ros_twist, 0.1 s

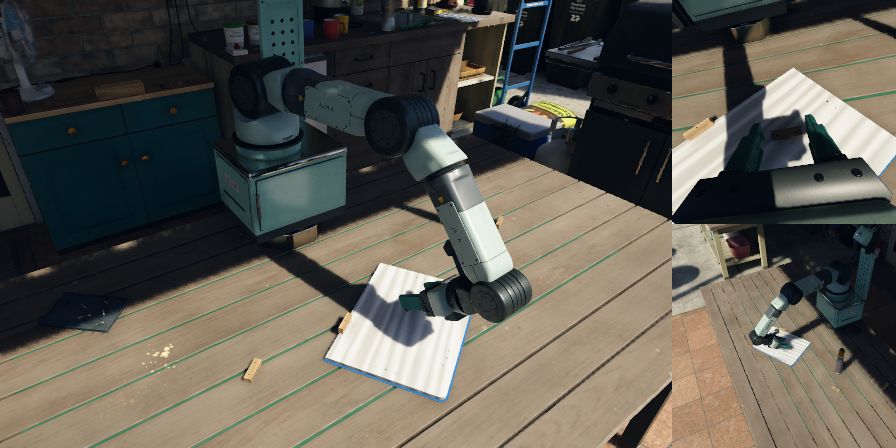R 425 74 45, -80 0 -60, 0 100 0, 57. Camera 930 -479 697, -69 47 -55, 56 83 1

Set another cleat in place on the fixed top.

twist: {linear: {x: 0.001, y: 0.000, z: -0.038}, angular: {x: 0.00, y: 0.00, z: 0.00}}
gripper: {position: 0.057}
